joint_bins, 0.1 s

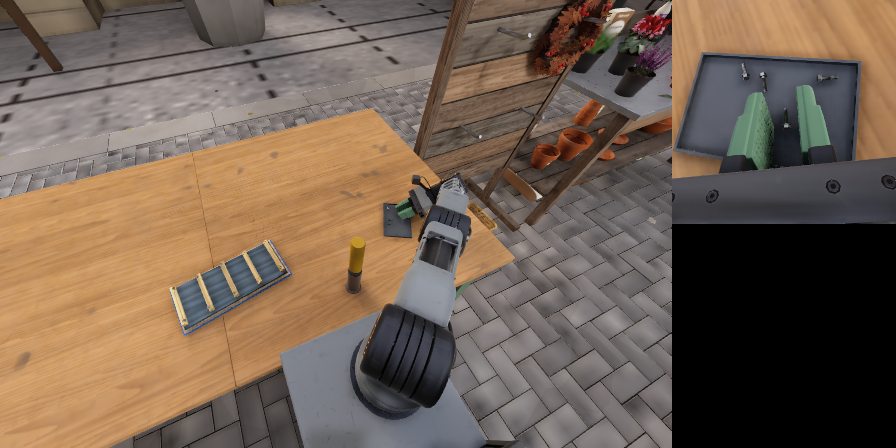R joints 50 94 25 44 100 45, 497 -317 25, 20 83 -53, 97 -23 0, 22. Torso joints 514. Base. Camera 8 138 774, 56 -23 -79, -38 -92 0

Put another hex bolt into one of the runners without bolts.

128 129 126 128 129 129 0 128 128 128 128
